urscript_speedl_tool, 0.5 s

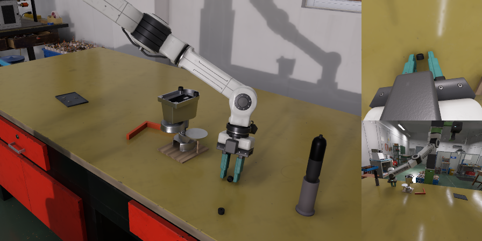R 154 569 840, -12 97 -21, -87 0 49, 30. Base. Camera 1346, 1 43 90, 100 -2 0

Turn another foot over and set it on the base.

speedl(in_tool([0.000, 0.000, -0.005, 0.00, -0.65, 0.00]), a=5)
rq_move(173)
set_base([0.000, 0.000, 0.000])
